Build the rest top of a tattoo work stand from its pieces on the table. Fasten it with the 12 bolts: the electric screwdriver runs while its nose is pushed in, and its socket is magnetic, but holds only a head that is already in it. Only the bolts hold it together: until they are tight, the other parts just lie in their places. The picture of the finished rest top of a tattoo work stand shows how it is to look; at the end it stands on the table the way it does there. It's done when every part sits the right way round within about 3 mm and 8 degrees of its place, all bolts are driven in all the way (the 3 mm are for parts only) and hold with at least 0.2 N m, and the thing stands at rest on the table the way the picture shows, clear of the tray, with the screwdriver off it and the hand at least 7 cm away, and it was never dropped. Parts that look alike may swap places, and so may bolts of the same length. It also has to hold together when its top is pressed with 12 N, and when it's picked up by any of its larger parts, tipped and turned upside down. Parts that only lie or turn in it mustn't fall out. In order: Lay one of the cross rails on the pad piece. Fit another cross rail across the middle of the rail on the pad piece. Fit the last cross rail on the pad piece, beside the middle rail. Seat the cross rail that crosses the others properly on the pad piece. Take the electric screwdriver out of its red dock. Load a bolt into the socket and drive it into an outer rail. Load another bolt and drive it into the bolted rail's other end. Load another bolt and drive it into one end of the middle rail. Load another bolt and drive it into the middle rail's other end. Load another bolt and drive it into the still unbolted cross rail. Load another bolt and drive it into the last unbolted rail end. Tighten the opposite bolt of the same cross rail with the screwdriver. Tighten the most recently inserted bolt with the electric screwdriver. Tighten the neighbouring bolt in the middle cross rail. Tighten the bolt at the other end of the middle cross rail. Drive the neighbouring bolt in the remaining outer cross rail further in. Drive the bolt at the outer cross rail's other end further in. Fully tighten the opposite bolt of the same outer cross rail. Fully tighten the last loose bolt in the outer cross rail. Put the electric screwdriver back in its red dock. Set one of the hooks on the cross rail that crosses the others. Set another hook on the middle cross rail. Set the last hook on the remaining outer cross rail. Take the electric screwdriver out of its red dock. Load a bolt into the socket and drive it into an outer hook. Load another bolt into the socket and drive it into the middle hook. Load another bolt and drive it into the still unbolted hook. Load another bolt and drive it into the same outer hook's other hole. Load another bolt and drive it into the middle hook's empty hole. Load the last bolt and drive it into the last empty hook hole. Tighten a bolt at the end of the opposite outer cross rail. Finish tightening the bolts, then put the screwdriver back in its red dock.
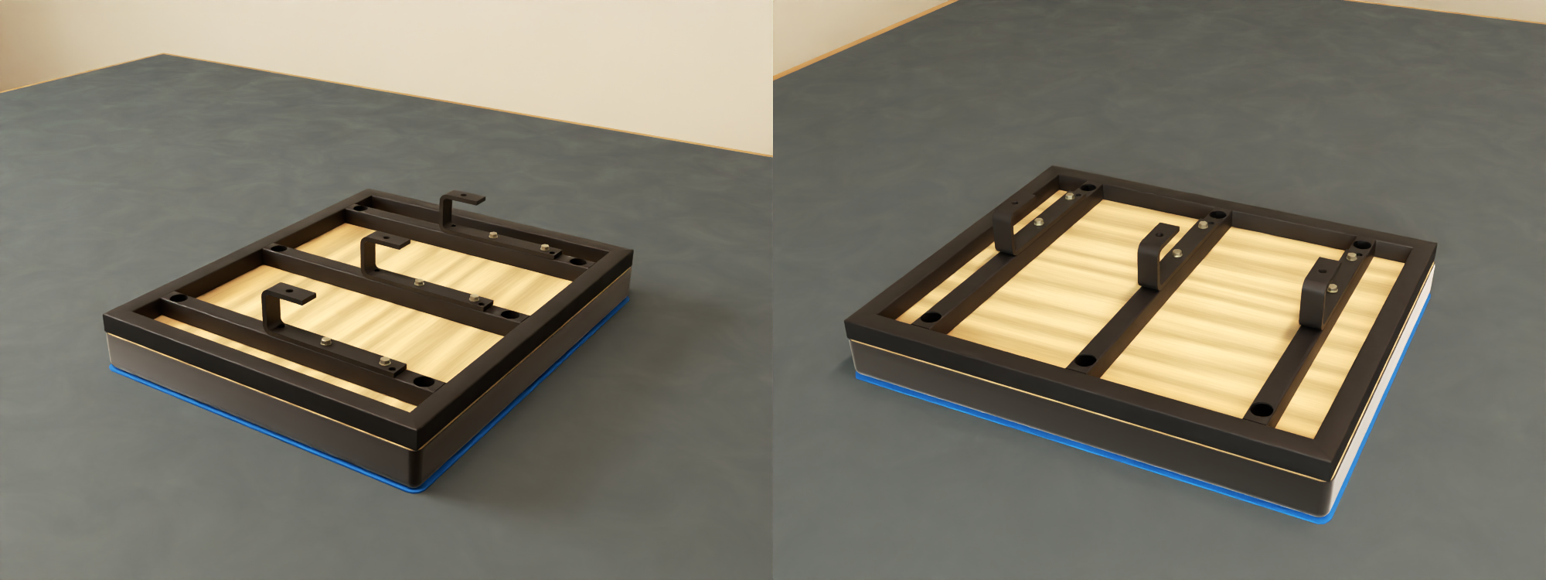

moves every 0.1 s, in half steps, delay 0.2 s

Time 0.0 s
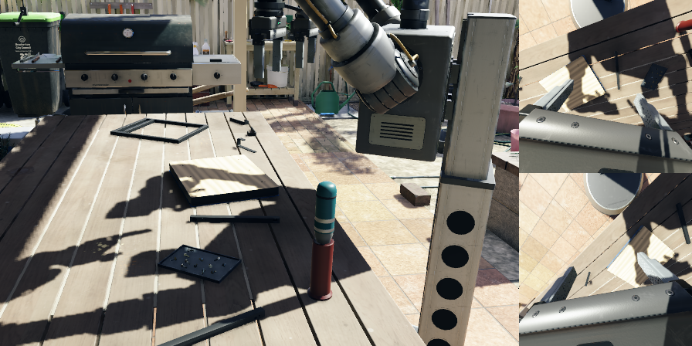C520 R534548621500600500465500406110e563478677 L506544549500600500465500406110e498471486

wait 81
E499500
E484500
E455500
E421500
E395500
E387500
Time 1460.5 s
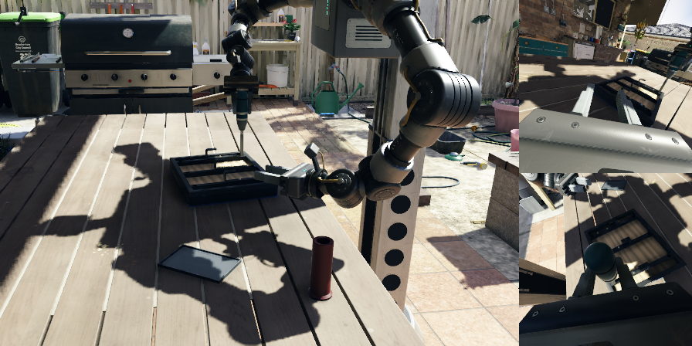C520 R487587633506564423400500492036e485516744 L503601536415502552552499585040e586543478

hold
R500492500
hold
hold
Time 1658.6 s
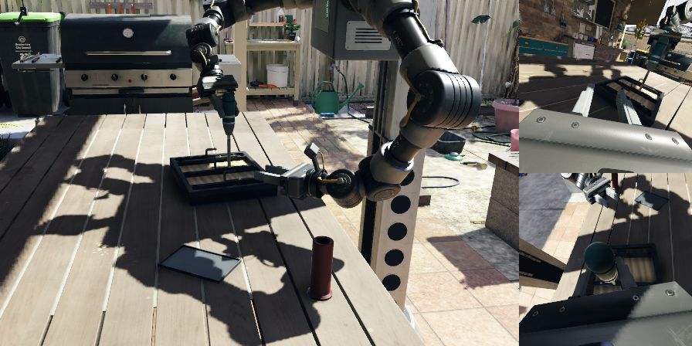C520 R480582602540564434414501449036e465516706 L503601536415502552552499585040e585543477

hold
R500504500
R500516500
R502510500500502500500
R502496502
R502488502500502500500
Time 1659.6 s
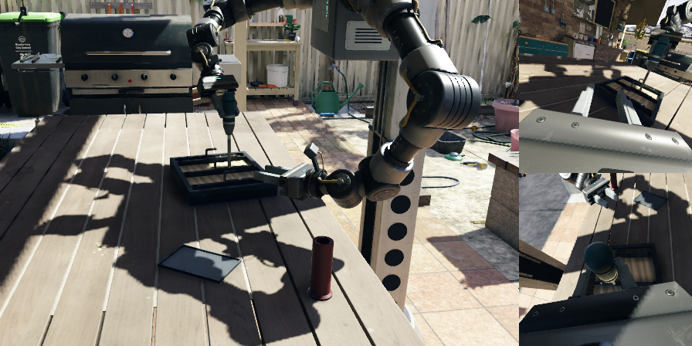C520 R480582602539564434414501450036e465516706 L502601536415502552552499585040e585543477

hold
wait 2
R500506500
R500520502
R500514502500502500500
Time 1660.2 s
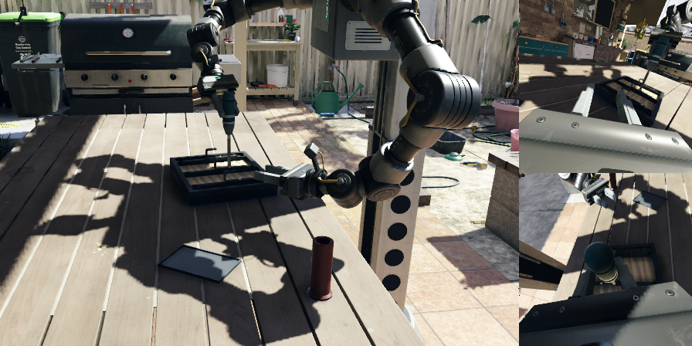C520 R480582602538564434413501450036e465516706 L503601536415502552552499585040e585543477

R500498502500504500500
R500490502
R500494500
R500496500500502500500
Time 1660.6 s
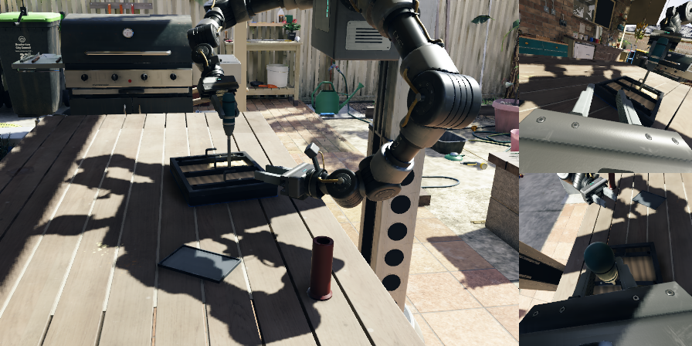C520 R480582602538564433413501451036e466517707 L503601536415502552552499585040e585543477

hold
hold
hold
hold
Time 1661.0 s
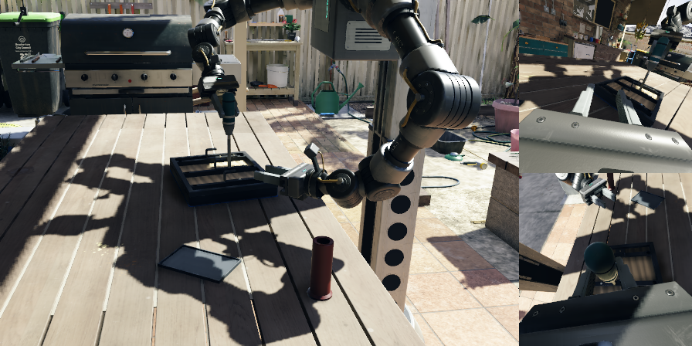C520 R480582602537564433412501452036e466517707 L503601536415502552552499585040e585543477

hold
R500506500
R500518500
hold
R502500502500502500500
R498498500500500500500
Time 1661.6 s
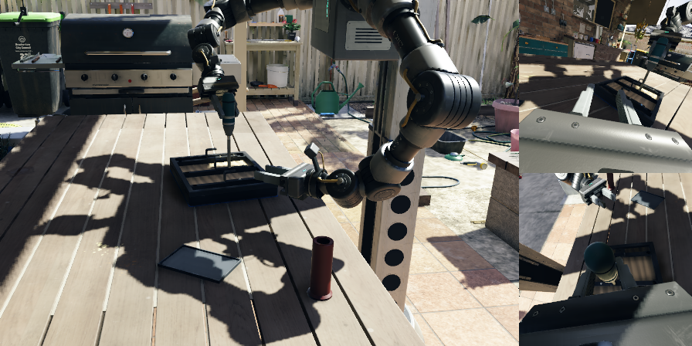C520 R480583602537564433412501452036e466517707 L503601536415502552552499585040e585543477

hold
hold
hold
hold
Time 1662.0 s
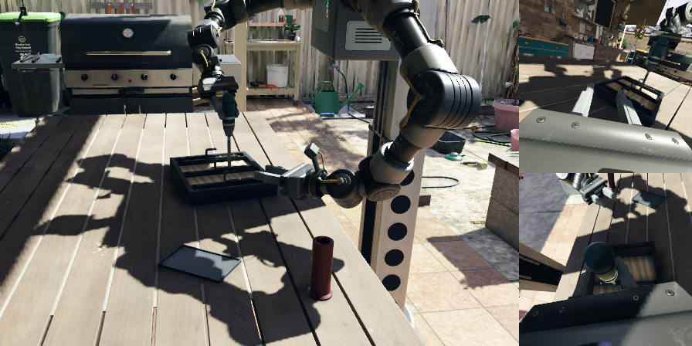C520 R480583602538564433413501452036e466517707 L503601536415502552552499585040e585543477

hold
R500502500
R500494500500496500500
R500484500500492500500
R500484500
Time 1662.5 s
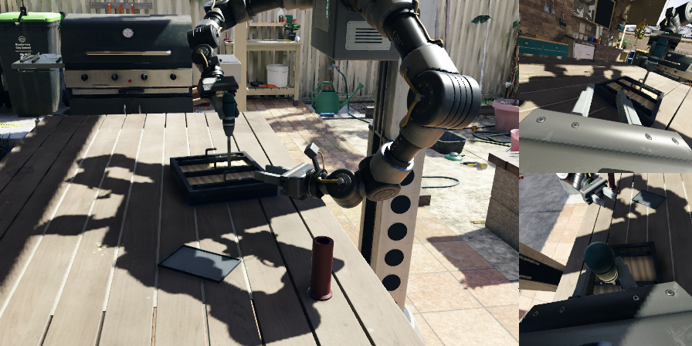C520 R480583602538564433413501451036e466517707 L503601536415502552552499585040e585543477

hold
hold
hold
hold
